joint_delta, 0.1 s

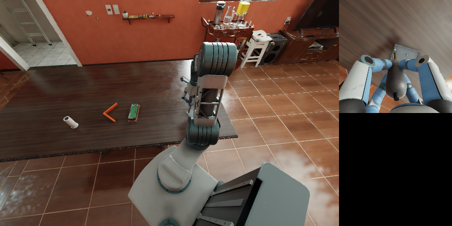R joints 88 -37 13 120 1 45 85, 272 -428 157, 1 -3 -100, -72 -70 1, 28, tips 0 -24 156, 24 0 157, 0 23 157, -23 0 157. Torso joints 592. Base. Head -48 53. Camera -10 107 796, 40 -45 -80, -74 -67 0

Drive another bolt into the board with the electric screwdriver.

R500500499499500502500485t499522488i461511472m495460471r541510470 B500500500 E500500
